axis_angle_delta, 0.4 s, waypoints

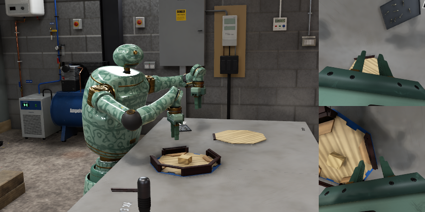R 480 -102 856, 0 0 -100, -70 71 0, 41. L 439 299 931, 0 0 -100, 1 100 0, 33. Base. Camera 1293 -1760 1373, -47 86 -19, 88 47 -2

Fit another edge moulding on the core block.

right position: 0.2 -5.6 0.0; rotation: 0.00 0.00 -1.00 23.0; gripper: 5.1
left position: 0.0 0.0 0.0
base: 0.0 0.0 0.0
